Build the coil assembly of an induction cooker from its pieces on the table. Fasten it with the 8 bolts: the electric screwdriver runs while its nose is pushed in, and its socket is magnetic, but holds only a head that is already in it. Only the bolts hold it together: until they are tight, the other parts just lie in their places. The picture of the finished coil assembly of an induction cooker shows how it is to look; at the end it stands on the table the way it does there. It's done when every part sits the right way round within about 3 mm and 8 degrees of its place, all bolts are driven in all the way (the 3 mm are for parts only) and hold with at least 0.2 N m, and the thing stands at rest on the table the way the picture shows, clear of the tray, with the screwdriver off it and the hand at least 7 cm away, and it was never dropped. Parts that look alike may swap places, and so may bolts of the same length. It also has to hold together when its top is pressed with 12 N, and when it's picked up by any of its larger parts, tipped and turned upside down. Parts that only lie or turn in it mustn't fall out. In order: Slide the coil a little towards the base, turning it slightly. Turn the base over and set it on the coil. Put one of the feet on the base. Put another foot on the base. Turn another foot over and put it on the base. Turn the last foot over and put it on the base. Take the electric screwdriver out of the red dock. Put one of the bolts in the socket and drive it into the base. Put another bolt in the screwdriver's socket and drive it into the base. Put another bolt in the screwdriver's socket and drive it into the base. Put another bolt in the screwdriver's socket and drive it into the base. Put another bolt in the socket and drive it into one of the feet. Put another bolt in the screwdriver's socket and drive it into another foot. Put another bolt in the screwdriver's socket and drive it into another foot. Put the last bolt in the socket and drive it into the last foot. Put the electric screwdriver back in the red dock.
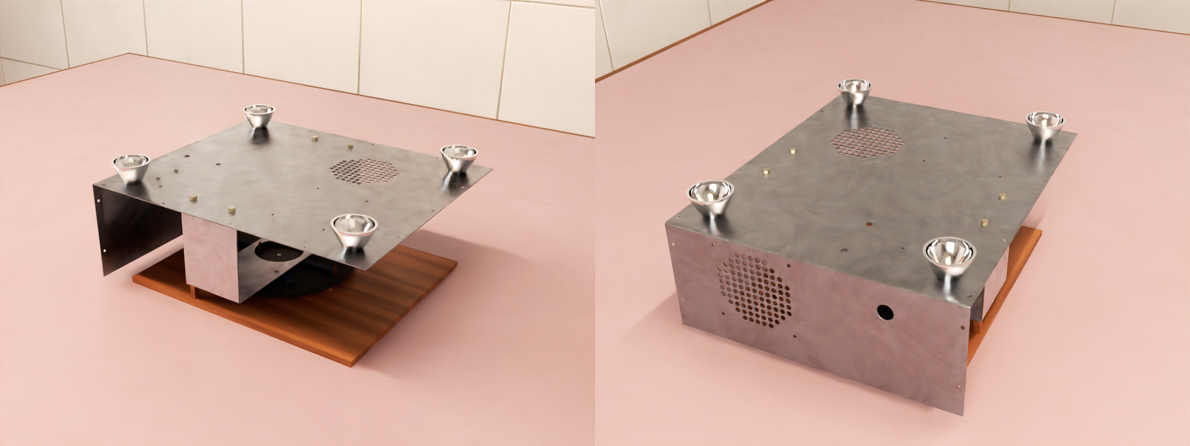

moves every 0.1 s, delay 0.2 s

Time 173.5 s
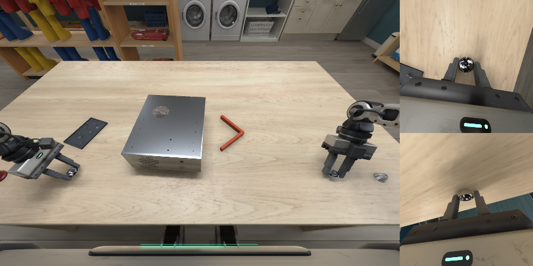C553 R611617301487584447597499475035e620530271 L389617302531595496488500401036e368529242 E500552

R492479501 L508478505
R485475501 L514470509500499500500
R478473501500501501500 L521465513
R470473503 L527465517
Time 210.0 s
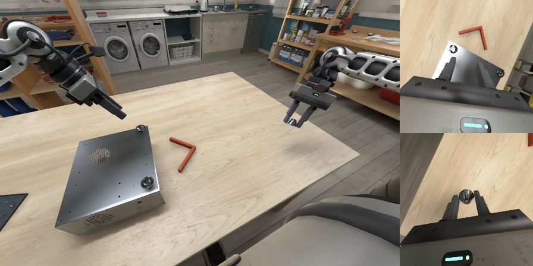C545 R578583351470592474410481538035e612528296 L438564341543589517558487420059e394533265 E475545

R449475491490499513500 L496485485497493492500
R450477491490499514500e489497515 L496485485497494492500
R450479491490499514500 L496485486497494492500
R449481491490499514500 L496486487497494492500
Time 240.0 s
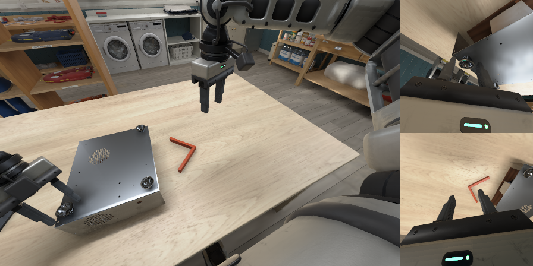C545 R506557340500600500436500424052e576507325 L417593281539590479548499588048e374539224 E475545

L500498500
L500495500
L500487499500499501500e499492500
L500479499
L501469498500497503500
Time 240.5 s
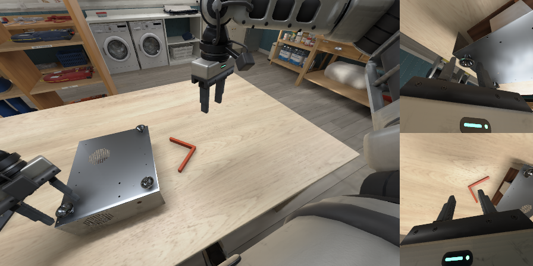C545 R506557340500600500436500423052e576507325 L417591281539590479548500588048e374538224 E475545

L503461497500494505500
L504457494500490508500
L505455492500486512500
L506459488501481516500
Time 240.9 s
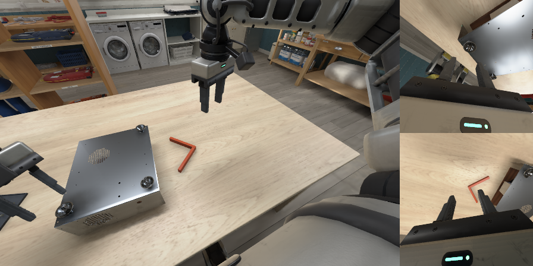C545 R506557340500600500436500424052e576506325 L418576280535592482541502591048e373533223 E475545

L507466486503478518500
L507476485504477517500
L508484486504479515500
L506491489504484511500
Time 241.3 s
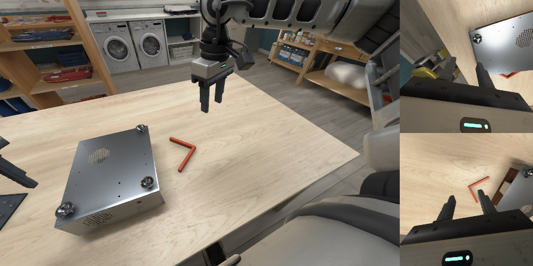C545 R506557340500600500436500424052e576506325 L420560275515599493512505599048e373524221 E475545

L504496492503490507500
L502499495501495503500
hold
hold
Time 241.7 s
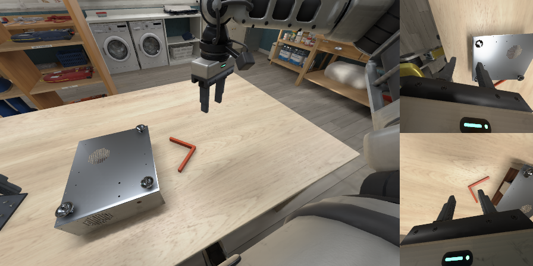C545 R506557340500600500436500423052e576506325 L423556270500600500490500600048e373520221 E475545

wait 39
E501500
E513500
E536500
E567500
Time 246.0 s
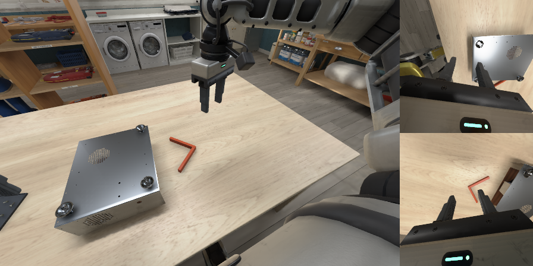C545 R506557340500600500436500424052e576506324 L423556270500600500490500600048e373519221 E475545

E599500
E626500
E644500
E654500
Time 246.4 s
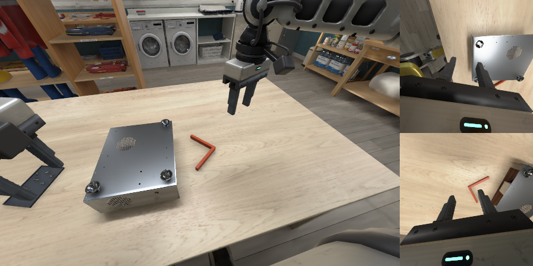C545 R531557335500600500419500441052e596506303 L433556287500600500514500599048e374519251 E489545

E653500
E643500
E624500
E596500
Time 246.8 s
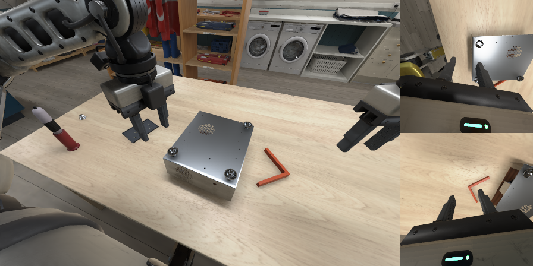C545 R586557295500600500400500501052e618506231 L479556315500600500571500571048e409519322 E526545

E562500
hold
hold
hold
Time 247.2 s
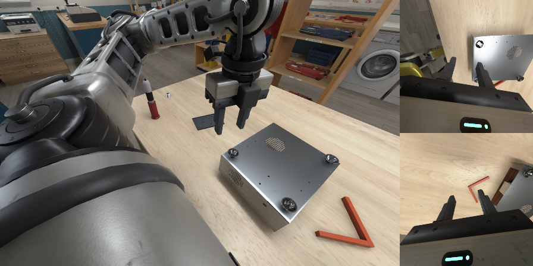C545 R604557249500600500411500546052e604506177 L517556315500600500595500532048e459519353 E552545

hold
hold
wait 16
R500500501 B496500504
R499500506500498500500 L496500501500499500500 B486500516
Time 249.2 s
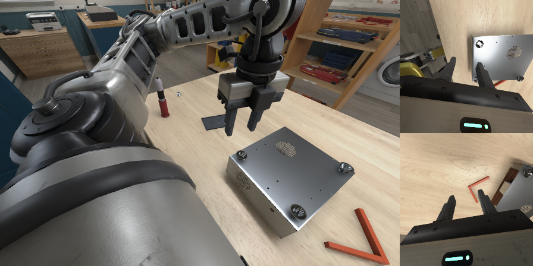C545 R605557244500600500413500550052e601506172 L521556314500600500596500527048e464519354 E555545

R496499513500496499500 L489500503500496500500 B473499531
R493498520500495499500e502493520 L481499506501494500500 B461498546
R493499524500494500500 L479499506501494500500 B451498557
R494500523500495500500 L481500506500495499500 B443497565
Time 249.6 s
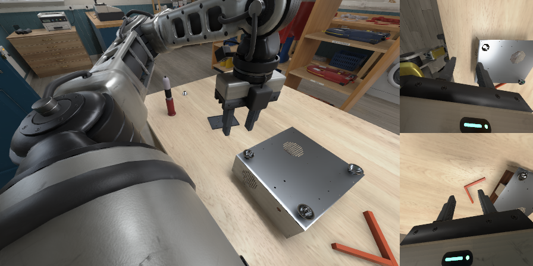C545 R604557247500600500412500547052e601506175 L519557315499600499595501530048e461520354 E555545

R494500518500496500500 L484500505500496500500 B439496570
R495499512501497499500 L489499502500497500500 B439496571
R499500506 L496499500 B442496567
R501501499 L501500500 B448497561
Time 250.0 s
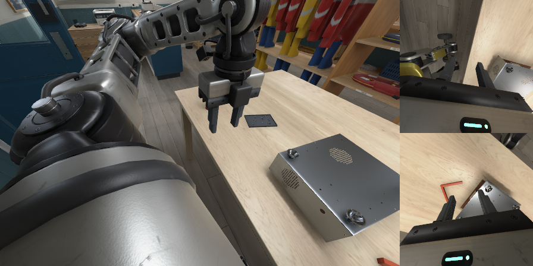C545 R602557257500600499409500541052e603504185 L511557318500600500593500537048e452521352 E555545

R504500492500501500500 L507500498500502501500 B457498551
R506500486500503501500 L512500496500503501500 B468499539
R507501481500505501500 L517501495500504500500 B480499524
R507501477500506500500 L520501494500506500500e522494503 B492499510
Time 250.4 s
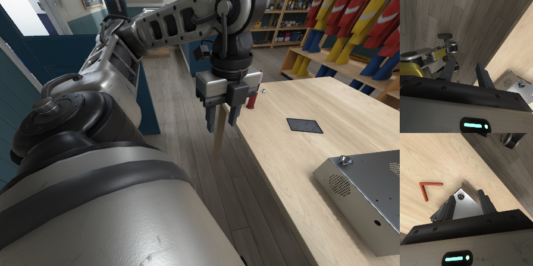C545 R602557257501600500408501540052e603504185 L511556318500600500593500537048e452521353 E555545

R506501477500506500500 L519500494500506501500 B500500506
R504501486 L513500497 B502500513
R500501500500500500500 L500501501500500500500 B500500525
R497499511500497500500 L490500504500497499500 B499500535
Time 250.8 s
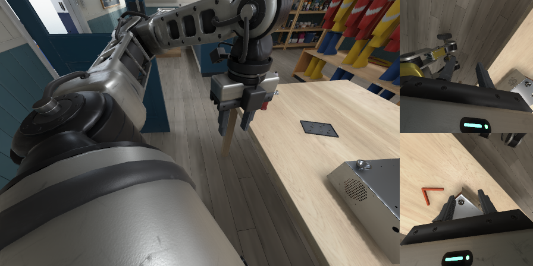C545 R604558248500600501412500548052e602506176 L518557315500600500595500530048e461520354 E555545

R496499516499496500500 L487500504500496499500 B499501544
R496500517499496500500 L488500504500496500500 B500500552
R496500516500496500500 L488500504500496500500 B500500559
R497500513501496500500 L489500502500497500500 B500500566
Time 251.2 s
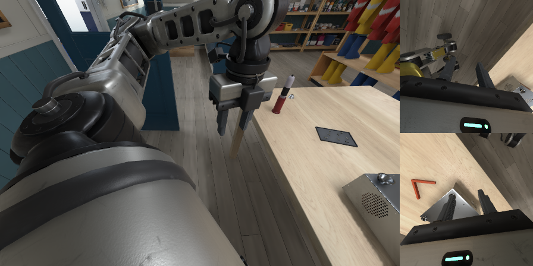C545 R604558251500600500411500545052e603506179 L516557316500600500594500533048e458520354 E555545

R497500512500497500500 L490500502500497500500 B500500571
R497500511500498500500 L491500503500497500500 B500500575
R498500509500498500500 L493500502500498500500 B500500578
R498500506500498500500 L495500501500498500500 B500500579
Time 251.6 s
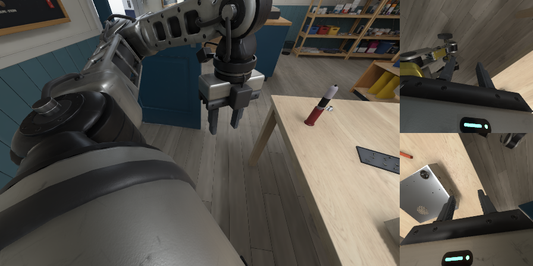C545 R602558257500600500408500540052e603506185 L511557317500600500593500538048e452521353 E555545

R498500505 L497500500 B500500579
L498500500 B500500579
B500500577
R501500498 L501500500 B500500573
